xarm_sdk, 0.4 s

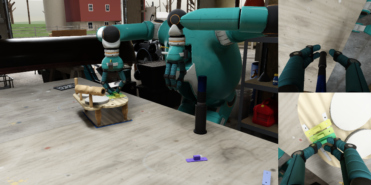R 546 0 112, 0 0 -100, 82 -57 0, 8, tips 0 -16 146, 12 13 147, -12 5 145. L 430 256 160, 0 -1 -100, -97 -23 0, 22, tips 0 20 145, 12 -18 146, -12 -19 147. Base. Camera 1090 890 383, -59 -77 -26, -79 61 -3
right.set_servo_cartesian([545.8, 0.2, 111.8, 179.7, -0.1, 55.4])
right.set_gripper_position(51)
right.move_thumb(0.0, -15.7, 145.6)
right.move_index(11.5, 13.2, 146.8)
right.move_middle(-11.5, 4.7, 144.9)
left.set_servo_cartesian([429.9, 256.0, 160.2, -180.0, -0.4, -76.9])
left.set_gripper_position(149)
left.move_thumb(0.0, 20.5, 145.1)
left.move_index(11.5, -18.4, 146.3)
left.move_middle(-11.5, -19.0, 146.5)
base.move(0.0, 0.0, 0.0)

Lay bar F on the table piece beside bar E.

right.set_servo_cartesian([544.9, 0.6, 110.5, 179.7, -0.1, 55.4])
right.set_gripper_position(108)
right.move_thumb(0.0, -20.6, 145.7)
right.move_index(11.5, 18.0, 147.0)
right.move_middle(-11.5, 12.8, 145.4)
left.set_gripper_position(148)
left.move_thumb(0.0, 20.6, 145.1)
left.move_index(11.5, -18.3, 146.2)
left.move_middle(-11.5, -18.9, 146.5)
